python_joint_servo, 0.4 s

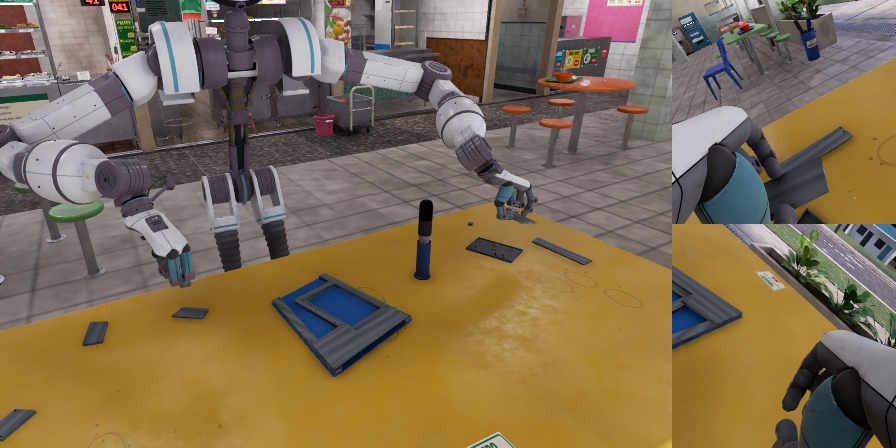R joints 39 68 -34 121 52 -57 25, 597 -324 931, 0 -1 -100, 94 34 0, 2, tips 24 42 133, 27 75 136, 9 55 93. L joints 50 77 -55 101 32 -81 123, 602 664 877, 19 6 -98, -6 -100 -7, 20, tips 25 -31 133, 25 -86 136, 9 -56 78. Torso joints 521. Base. Camera 1529 -368 1458, -83 38 -42, 43 90 -3
right.servo_j([0.674, 1.188, -0.602, 2.108, 0.904, -0.997, 0.438])
right.gripper.move(0.002)
right.move_thumb(0.024, 0.042, 0.133)
right.move_index(0.027, 0.075, 0.136)
right.move_middle(0.009, 0.055, 0.093)
left.servo_j([0.881, 1.338, -0.962, 1.766, 0.561, -1.415, 2.150])
left.gripper.move(0.020)
left.move_thumb(0.025, -0.031, 0.133)
left.move_index(0.025, -0.086, 0.136)
left.move_middle(0.009, -0.056, 0.078)
torso.move(0.521)
base.move(0.000, 0.000, 0.000)

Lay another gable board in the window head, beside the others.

right.servo_j([0.672, 1.188, -0.602, 2.107, 0.904, -0.995, 0.437])
right.move_index(0.026, 0.075, 0.136)
left.servo_j([0.956, 1.216, -0.942, 1.793, 0.490, -1.496, 2.035])
left.gripper.move(0.005)
left.move_thumb(0.025, -0.036, 0.130)
left.move_index(0.026, -0.079, 0.133)
